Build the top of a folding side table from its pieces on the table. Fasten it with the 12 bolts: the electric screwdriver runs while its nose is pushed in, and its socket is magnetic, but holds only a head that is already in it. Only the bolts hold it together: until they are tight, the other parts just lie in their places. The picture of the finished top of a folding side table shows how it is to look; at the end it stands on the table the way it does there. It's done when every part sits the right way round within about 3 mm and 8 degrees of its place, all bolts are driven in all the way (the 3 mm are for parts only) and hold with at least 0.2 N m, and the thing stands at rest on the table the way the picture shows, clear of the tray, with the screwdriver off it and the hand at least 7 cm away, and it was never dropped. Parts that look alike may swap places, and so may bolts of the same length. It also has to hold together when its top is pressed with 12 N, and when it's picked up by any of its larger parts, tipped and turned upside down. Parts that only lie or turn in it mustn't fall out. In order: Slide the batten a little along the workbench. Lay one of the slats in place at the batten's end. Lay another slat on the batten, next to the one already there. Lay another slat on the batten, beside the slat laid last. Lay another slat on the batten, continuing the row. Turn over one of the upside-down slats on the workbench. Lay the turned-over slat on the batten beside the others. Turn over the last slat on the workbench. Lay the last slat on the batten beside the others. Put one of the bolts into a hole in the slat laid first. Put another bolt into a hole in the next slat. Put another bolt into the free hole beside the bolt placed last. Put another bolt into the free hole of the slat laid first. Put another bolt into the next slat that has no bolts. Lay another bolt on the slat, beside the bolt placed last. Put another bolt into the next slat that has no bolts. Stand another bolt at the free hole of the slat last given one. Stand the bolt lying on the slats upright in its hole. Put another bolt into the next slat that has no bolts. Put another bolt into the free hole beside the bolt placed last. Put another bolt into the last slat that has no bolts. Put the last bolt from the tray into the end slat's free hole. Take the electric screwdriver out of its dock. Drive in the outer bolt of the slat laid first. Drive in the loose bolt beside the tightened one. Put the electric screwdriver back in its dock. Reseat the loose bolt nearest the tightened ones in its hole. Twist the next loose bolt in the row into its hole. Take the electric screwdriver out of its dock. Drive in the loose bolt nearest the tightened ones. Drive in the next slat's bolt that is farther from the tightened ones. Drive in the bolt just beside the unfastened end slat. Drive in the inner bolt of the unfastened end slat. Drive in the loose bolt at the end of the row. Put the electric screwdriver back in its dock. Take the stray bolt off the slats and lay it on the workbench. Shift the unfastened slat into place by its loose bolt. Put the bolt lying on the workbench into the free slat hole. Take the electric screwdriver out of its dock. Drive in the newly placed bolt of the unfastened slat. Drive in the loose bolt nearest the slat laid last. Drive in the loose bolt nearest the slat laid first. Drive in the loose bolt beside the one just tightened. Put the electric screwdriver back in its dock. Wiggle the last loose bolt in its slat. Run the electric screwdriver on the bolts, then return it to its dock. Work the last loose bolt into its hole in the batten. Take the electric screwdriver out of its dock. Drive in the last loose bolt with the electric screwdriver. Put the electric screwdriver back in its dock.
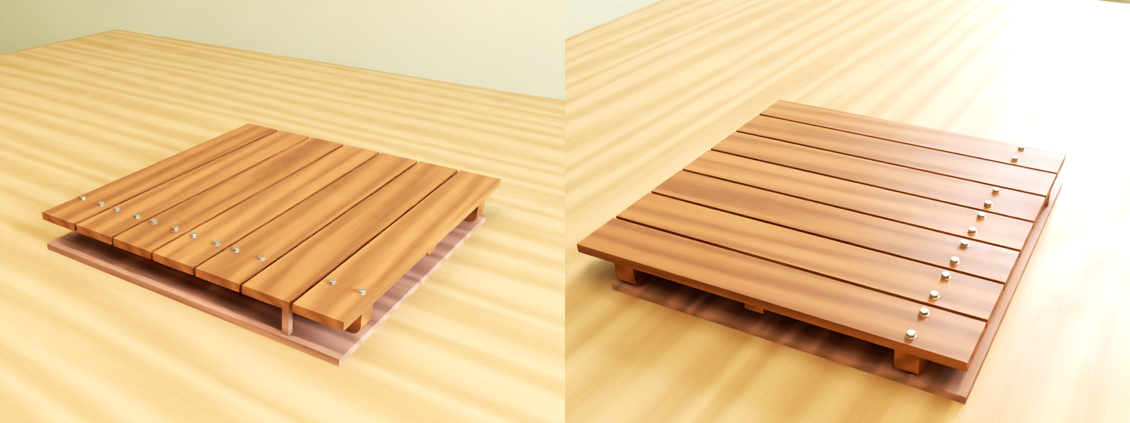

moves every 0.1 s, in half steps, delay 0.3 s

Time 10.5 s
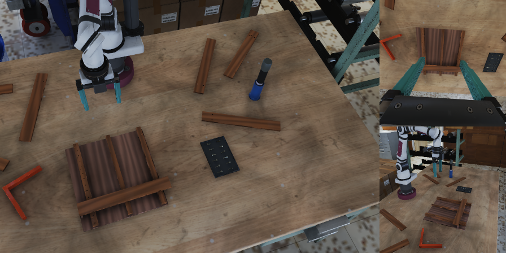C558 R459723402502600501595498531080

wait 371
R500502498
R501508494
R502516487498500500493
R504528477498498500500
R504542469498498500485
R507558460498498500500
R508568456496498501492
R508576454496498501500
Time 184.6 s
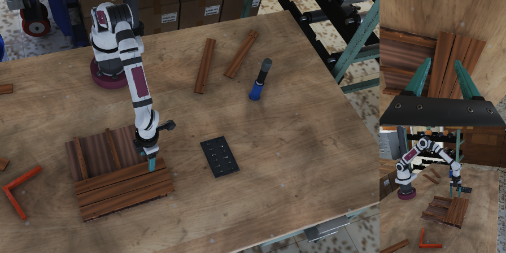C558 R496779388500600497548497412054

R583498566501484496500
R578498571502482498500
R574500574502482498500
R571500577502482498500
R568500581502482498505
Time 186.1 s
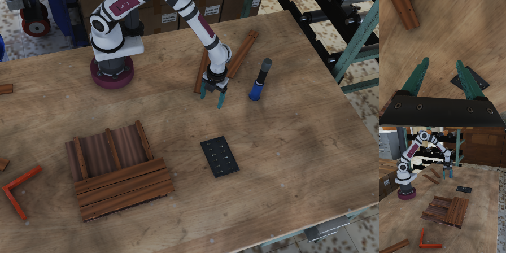C558 R547779454504600497584495446062

R505508607504482501500
R499508606504482501500
R493510605502480502500
R488512600502480502500
R484514590504484501500
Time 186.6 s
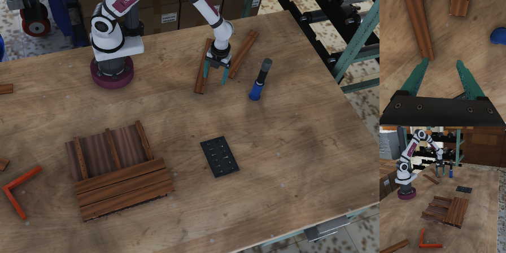C558 R550781482503600498592497461064

R484516578504486501500
R484518560502490502500
R487516543502492502500
R490514524
R496512509
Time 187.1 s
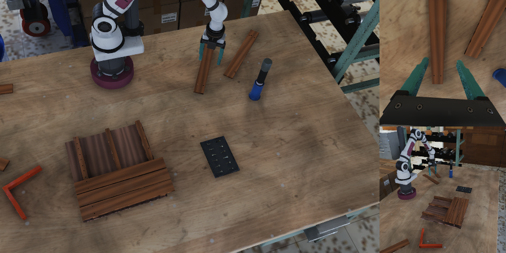C558 R546784506502600499597498475064

hold
R500502502
hold
hold
hold
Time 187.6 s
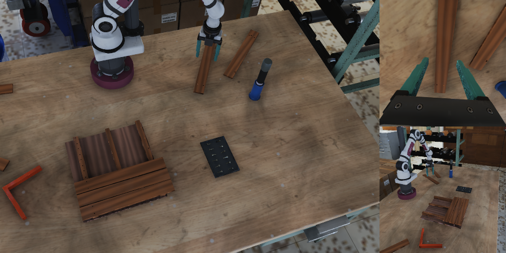C558 R545787510501600500597499478064

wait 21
R500502500500498500495
R500510500
R500522502500500500489
R502534502
R502538502
R500534502500498498500
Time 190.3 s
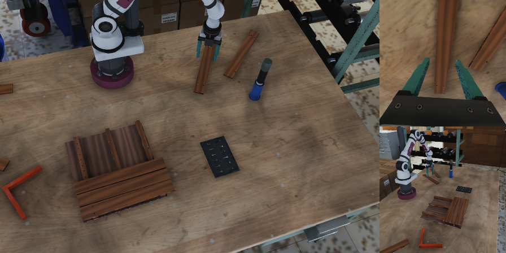C558 R545788510501600500598499478054

R498526502
R498518500
R500510500
hold
hold
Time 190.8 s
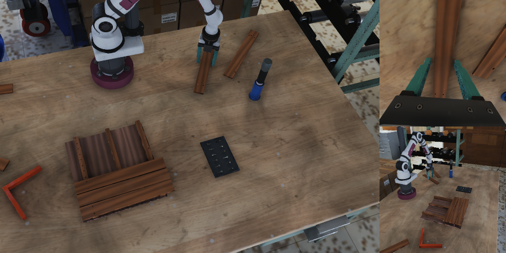C558 R545797511502600500598498479053

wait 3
R500500500500500500493
hold
hold
R500500500500500500493
R500500500500500500493
R500500500500500500493
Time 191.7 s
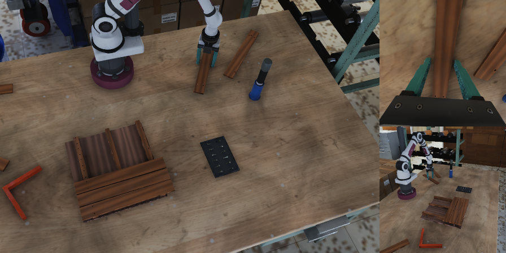C558 R545798511502600500598498479046

hold
hold
R500500500500500500493
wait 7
R500494500
R502488500
R502480500
R502470498
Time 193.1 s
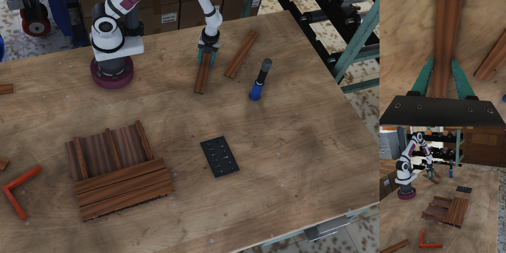C558 R545798511502600500598498479041

R501462496
R502458489500504502500
R504460475500506502500
R506466456498508500500
R509474435498512500500
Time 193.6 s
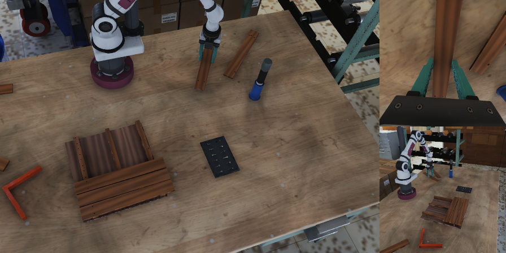C558 R546789510502600500598498478041

R507480417498516500500
R503484404498518500500
R500488396498518500500
R493490392498520500500
R487490393498520500500
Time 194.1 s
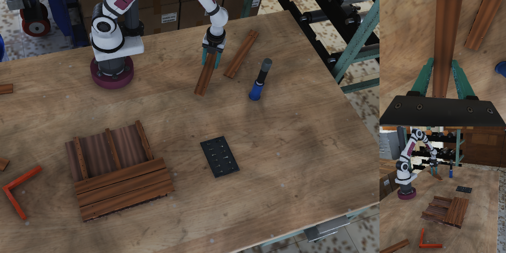C558 R547782491502600500594499466041

R480492392498520500500
R475492393496520501500
R469492396496520501500
R463492397496520501500
R457494398498520500500
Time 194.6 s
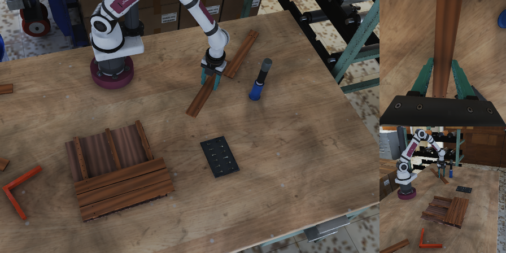C558 R544779462502600501586499450041

R450496401498520502500
R444498406496520503500
R439498409496518501500
R433498412498518500500
R428498417498520502500
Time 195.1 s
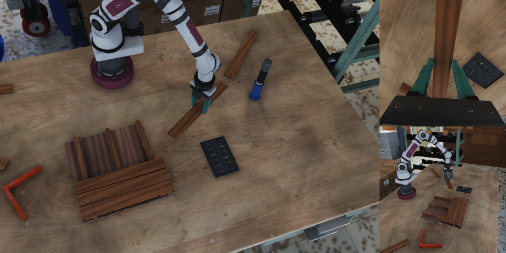C558 R532778436502600500575499434041

R423498422498520502500
R417498426498520502500
R412500431498520502500
R409502435496520503500
R406502440496518503500
